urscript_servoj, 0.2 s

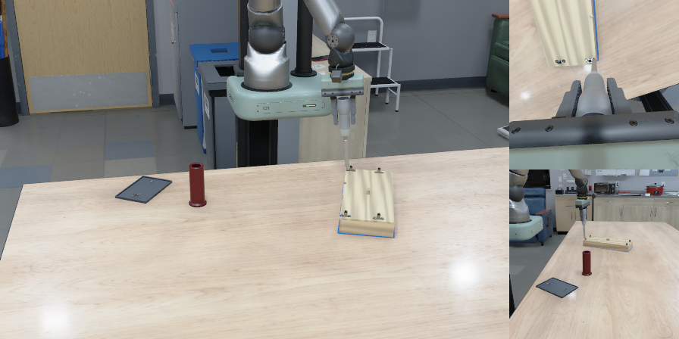R joints 20 25 44 129 -25 31 63, 413 139 192, 4 10 -99, -36 -93 -11, 35. Torso joints 563. Base. Camera 2040 -420 771, -90 17 -39, 19 98 0
servoj([0.3536, 0.4417, 0.7633, 2.2507, -0.4446, 0.5337, 1.0989])
rq_move(174)
set_torso([0.563])
set_base([0.000, 0.000, 0.0000])

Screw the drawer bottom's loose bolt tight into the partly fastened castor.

servoj([0.3479, 0.4441, 0.7584, 2.2524, -0.4486, 0.5293, 1.1029])
rq_move(197)
